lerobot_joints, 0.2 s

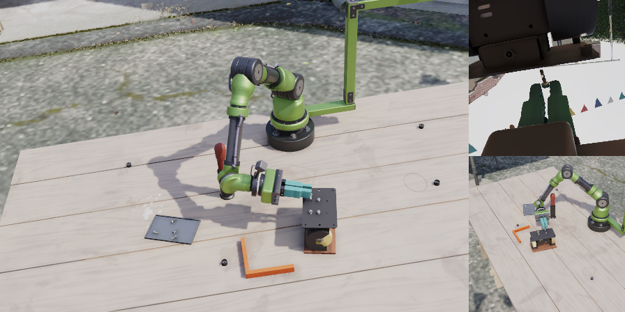R joints 37 46 5 101 34 110 -3, 424 -30 139, 28 95 -13, -96 29 0, 8. Camera 1516 -245 1210, -77 2 -64, 11 99 -11
{"j1.pos": 36.7, "j2.pos": 45.9, "j3.pos": 4.5, "j4.pos": 101.3, "j5.pos": 34.3, "j6.pos": 110.0, "j7.pos": -3.2, "grip.pos": 9}

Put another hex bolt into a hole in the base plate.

{"j1.pos": 36.6, "j2.pos": 46.4, "j3.pos": 4.4, "j4.pos": 101.1, "j5.pos": 34.5, "j6.pos": 109.6, "j7.pos": -3.2, "grip.pos": 0}
